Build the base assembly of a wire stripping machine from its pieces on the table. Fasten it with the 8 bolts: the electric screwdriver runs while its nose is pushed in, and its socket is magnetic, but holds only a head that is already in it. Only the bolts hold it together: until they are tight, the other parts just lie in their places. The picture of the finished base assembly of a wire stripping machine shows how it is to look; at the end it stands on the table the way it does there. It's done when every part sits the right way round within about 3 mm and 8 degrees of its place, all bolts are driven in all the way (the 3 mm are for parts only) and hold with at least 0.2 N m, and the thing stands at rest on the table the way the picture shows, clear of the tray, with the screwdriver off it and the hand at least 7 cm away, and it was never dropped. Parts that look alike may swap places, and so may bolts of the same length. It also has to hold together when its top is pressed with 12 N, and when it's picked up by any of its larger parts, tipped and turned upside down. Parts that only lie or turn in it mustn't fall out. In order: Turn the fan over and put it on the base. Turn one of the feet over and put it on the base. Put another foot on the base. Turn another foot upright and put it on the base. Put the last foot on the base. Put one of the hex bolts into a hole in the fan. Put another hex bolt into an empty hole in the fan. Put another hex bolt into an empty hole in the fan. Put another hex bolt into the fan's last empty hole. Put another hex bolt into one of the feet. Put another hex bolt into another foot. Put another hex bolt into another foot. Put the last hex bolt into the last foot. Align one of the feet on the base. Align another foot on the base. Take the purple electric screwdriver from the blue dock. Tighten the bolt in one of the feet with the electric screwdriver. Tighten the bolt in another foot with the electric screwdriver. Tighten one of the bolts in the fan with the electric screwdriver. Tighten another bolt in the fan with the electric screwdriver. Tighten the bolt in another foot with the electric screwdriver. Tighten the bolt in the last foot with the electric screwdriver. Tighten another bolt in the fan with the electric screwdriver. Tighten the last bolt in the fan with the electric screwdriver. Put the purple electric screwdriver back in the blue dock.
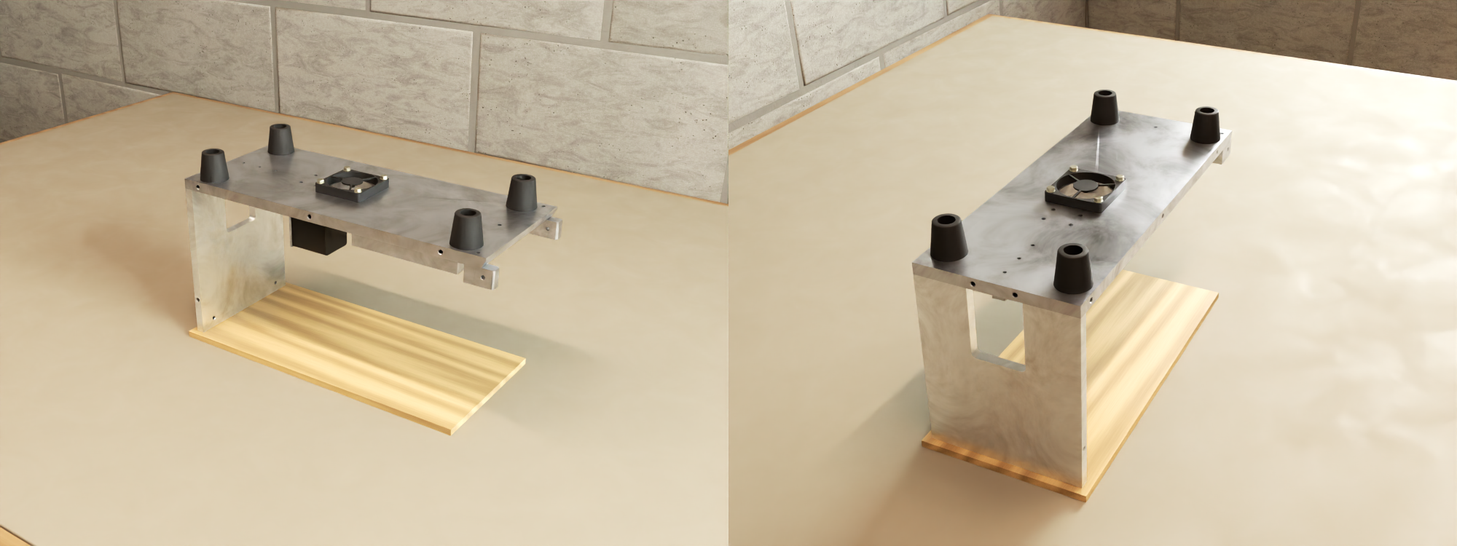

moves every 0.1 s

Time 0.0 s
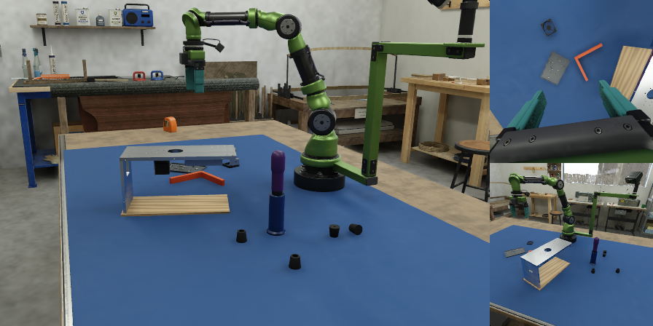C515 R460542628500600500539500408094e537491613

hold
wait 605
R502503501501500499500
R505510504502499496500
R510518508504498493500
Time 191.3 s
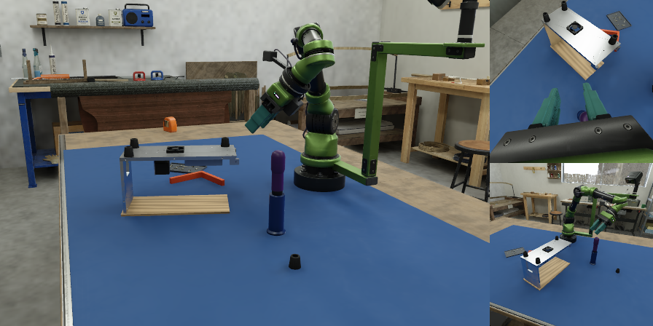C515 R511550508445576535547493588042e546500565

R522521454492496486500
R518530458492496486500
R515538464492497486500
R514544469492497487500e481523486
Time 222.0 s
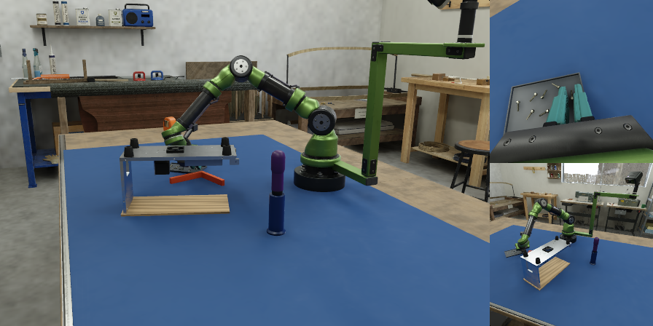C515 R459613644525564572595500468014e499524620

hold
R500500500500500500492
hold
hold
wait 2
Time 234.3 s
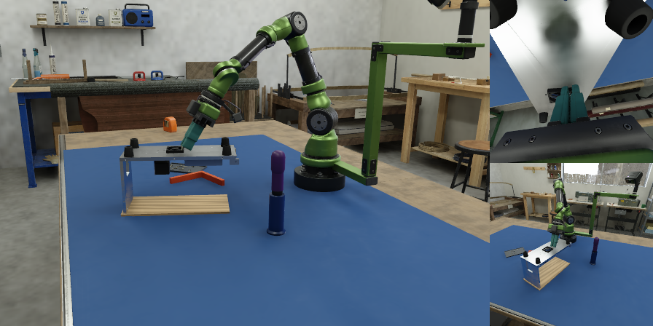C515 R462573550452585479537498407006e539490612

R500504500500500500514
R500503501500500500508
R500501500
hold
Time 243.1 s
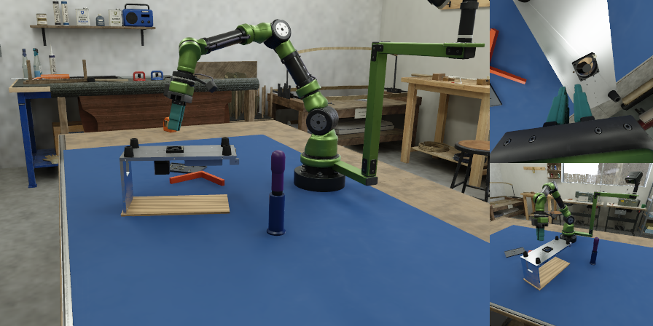C515 R451563567481597482487480403014e526497619

R492509519495513489500
R492511520495513488500
R492512521495513488500
R492512521495513489500
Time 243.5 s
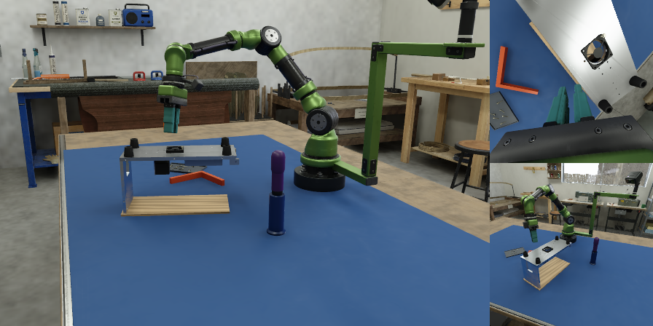C515 R448567574493597478467477408014e520502623

R492513522494513489500
R493514522494512489500
R494514522494512489500
R494514522493513490500
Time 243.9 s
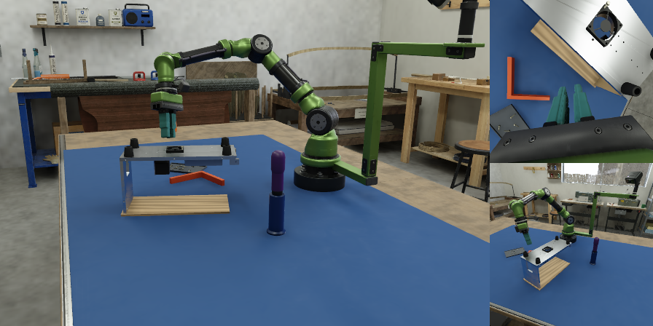C515 R444574585507595468444477420014e514509628

R495514522492513490500e491518518
R497513522492513490500
R499513523492513490500
R501513523492512490500
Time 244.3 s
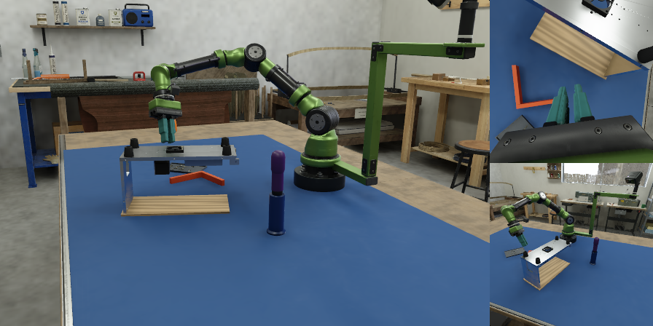C515 R443580595514588455426479436014e510516635

R501513525492512490500e498509510
R501512527491513491500e498506506
R502513526491513492500e499507507
R504514526491513492500e499508509
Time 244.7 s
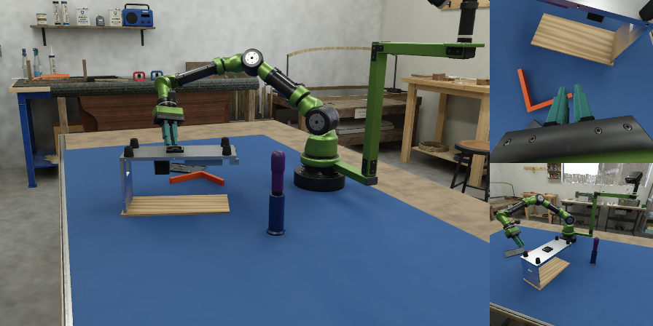C515 R443585605516581443414483452014e509520639

R506514526490513492500e500507509
R508514527490513493500e502506510
R510515527490513493500e502507511
R510516527490513493500e502508511
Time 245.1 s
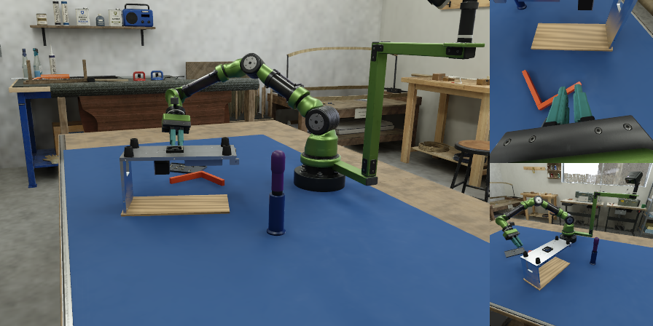C515 R446592619511568427404489476014e510523644

R511517526490513494500e502508510
R511517526490514495500e502508510
R511516525490513495500e501509509
R511517523491512496500e499512509
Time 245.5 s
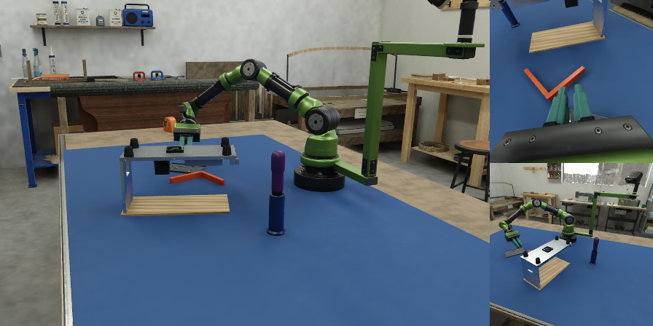C515 R451599630500555416400496497014e510527648

R508519518493509497500e497514507
R505522512495506498500e494516504
R502519506498503499500
R500512502e495508498
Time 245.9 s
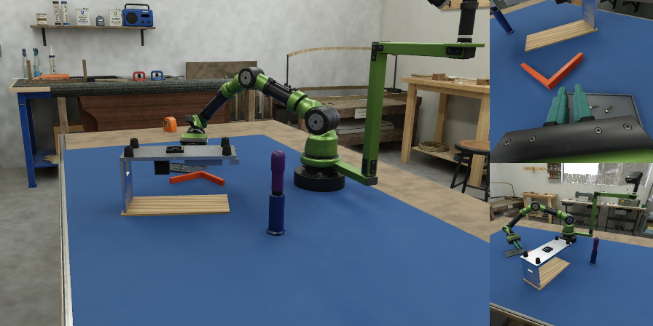C515 R453608636493548413400500508014e508533651

R499506500
hold
hold
hold
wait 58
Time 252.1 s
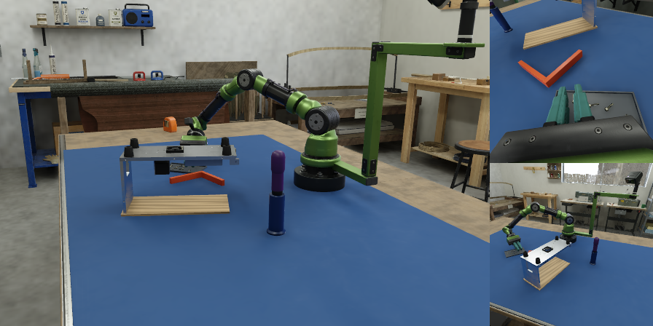C515 R453609636493549413400500508014e507534650

R501503501
R501506501500501500500e497503498
R500507501
R499506501e495504496
